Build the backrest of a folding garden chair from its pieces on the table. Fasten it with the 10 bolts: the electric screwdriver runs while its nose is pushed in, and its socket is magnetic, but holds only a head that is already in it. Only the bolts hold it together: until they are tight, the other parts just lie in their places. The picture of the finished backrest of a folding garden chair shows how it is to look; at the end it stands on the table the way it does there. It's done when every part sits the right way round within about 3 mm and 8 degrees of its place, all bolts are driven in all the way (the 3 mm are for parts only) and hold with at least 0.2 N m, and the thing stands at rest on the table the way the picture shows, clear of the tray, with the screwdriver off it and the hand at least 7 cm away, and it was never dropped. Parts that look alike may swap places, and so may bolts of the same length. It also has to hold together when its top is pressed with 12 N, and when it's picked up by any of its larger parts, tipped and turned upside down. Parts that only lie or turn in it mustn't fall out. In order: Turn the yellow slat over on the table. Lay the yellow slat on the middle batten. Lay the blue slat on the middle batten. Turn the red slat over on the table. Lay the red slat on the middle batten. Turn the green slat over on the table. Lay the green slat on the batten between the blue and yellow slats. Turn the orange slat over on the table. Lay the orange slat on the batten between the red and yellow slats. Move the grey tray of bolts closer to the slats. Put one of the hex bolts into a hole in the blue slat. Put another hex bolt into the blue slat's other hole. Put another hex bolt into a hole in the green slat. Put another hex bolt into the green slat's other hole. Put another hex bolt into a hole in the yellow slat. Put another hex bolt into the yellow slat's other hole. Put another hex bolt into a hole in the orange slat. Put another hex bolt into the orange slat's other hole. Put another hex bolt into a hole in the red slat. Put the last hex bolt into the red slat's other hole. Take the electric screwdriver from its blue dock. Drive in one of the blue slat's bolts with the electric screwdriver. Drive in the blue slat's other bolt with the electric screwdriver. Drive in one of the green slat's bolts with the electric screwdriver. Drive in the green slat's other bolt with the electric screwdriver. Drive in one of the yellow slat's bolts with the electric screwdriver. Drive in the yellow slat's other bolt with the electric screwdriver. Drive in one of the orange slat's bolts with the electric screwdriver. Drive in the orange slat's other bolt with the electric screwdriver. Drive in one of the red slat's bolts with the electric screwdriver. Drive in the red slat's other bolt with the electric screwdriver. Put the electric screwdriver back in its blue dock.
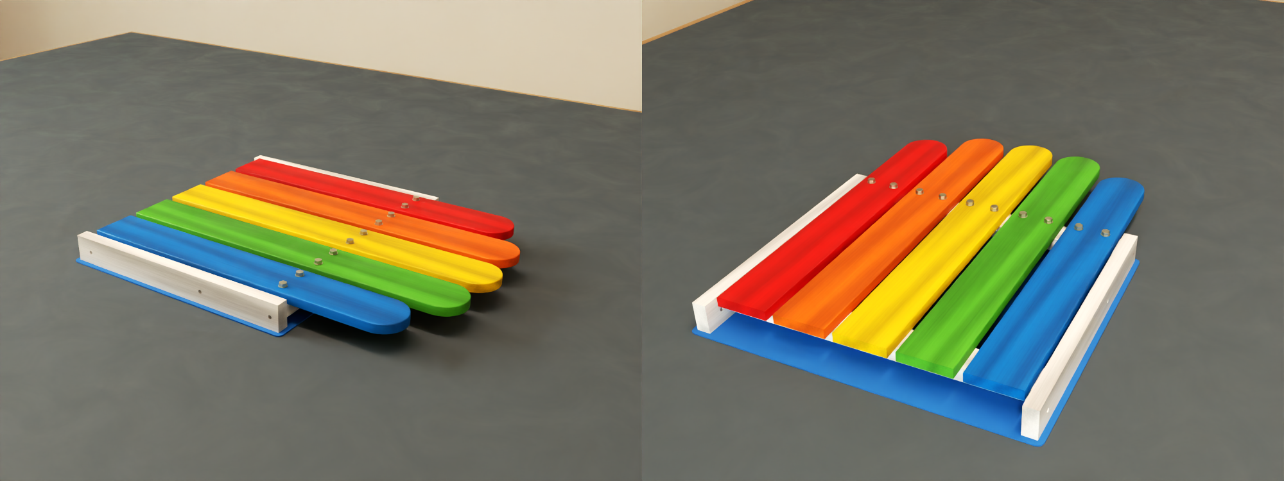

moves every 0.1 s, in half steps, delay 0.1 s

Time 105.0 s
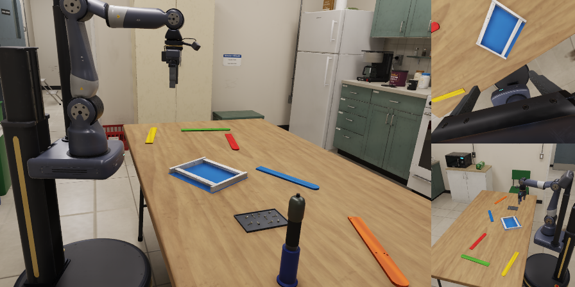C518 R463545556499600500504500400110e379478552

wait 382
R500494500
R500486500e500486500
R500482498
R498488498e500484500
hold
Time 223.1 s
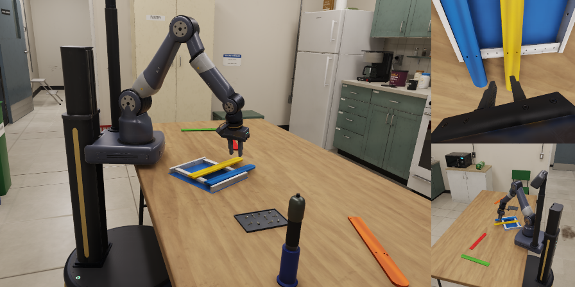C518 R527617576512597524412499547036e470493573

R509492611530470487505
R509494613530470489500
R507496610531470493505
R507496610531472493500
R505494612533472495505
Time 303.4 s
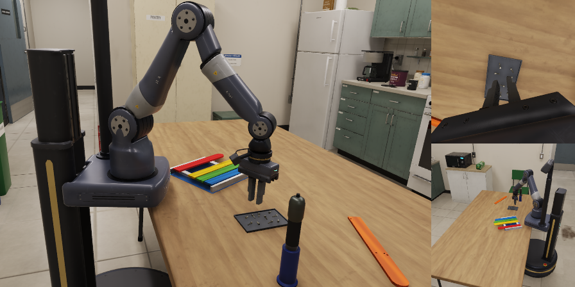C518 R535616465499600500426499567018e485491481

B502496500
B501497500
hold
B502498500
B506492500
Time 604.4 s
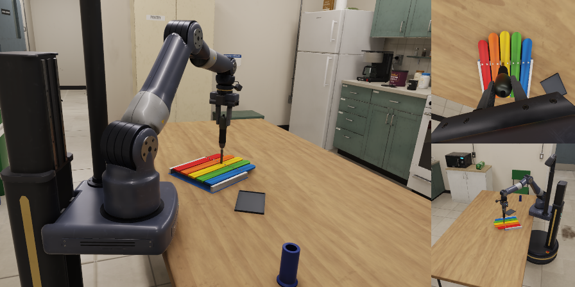C518 R511584570500600499589500454034e477501497

R496482501
R489478506
R479478515
R479490517
R484500512
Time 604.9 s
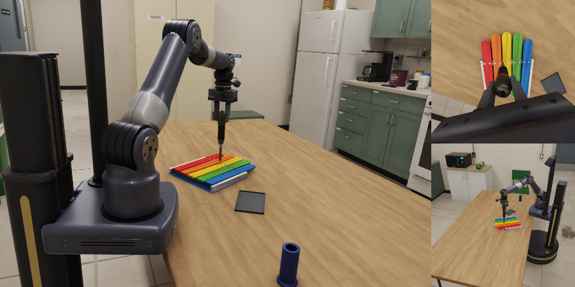C518 R509581572500600500589499454034e475501497

R491500505
hold
hold
R500498498
hold
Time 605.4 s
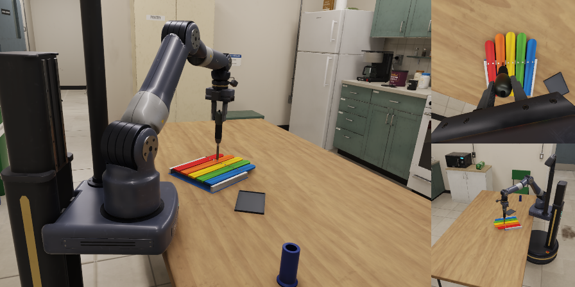C518 R507581574500600499589499454034e475502498

hold
hold
hold
hold
R499498496
R499500496
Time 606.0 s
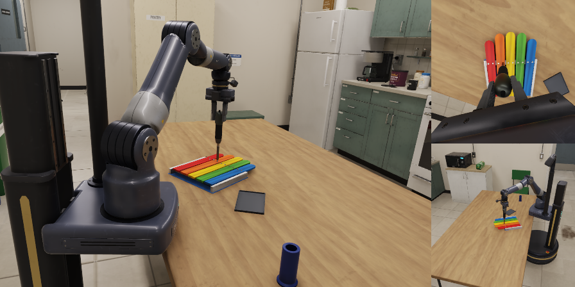C518 R507581574500600499589499454034e475502498

R499502496
R498504498
R498504498
R498506498
hold
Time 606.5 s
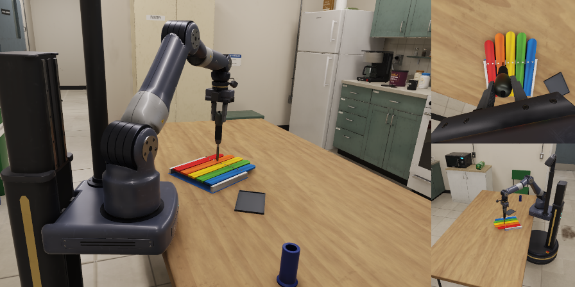C518 R507582574501600500589499454034e475502498

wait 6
R500506498
hold
R498508498
R498508498
hold
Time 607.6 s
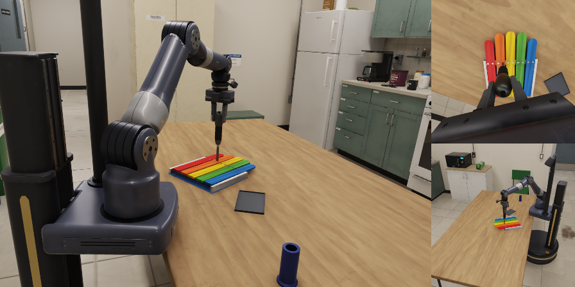C518 R507582574500600500589500454034e475502498

R500506498
R501508496
hold
R500508498
hold
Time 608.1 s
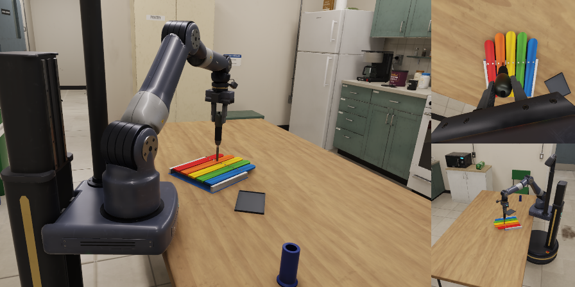C518 R507583574500600500589500454034e475502498

R500508498
R501508496
R501510496
hold
hold
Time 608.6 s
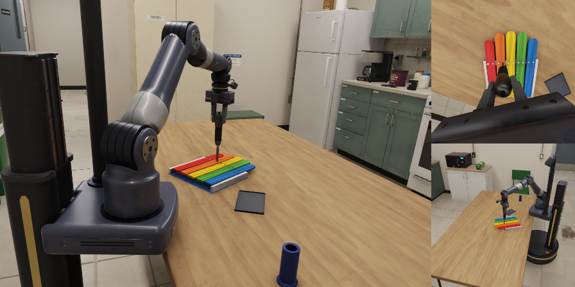C518 R507583574500600500589500454034e475502499

hold
R498508498
R498510498
hold
hold
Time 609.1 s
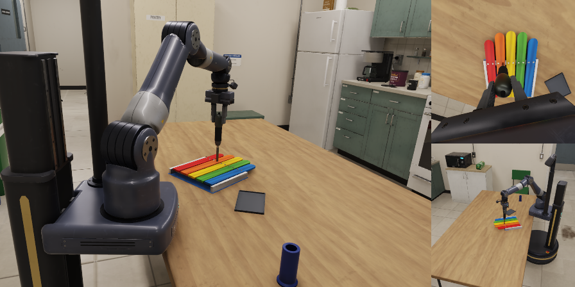C518 R507584574500600500589500454034e475502499

hold
hold
R501510496
hold
hold
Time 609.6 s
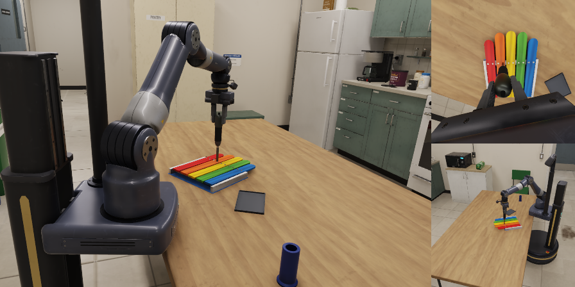C518 R507584574500600500589500454034e475502499

hold
hold
R500510498
hold
hold
